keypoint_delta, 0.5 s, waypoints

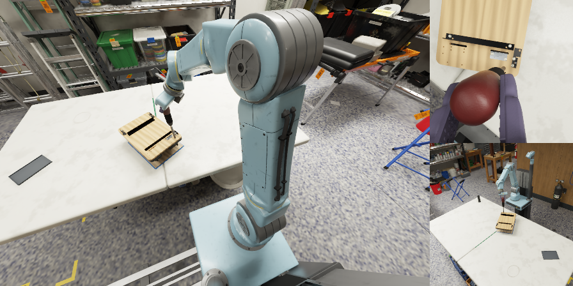R -197 364 495, -49 85 18, 34 -1 94, 34. Base. Camera 661, 0 78 62, 100 0 0

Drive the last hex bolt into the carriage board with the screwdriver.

R501497503502498502492498487 B500500500
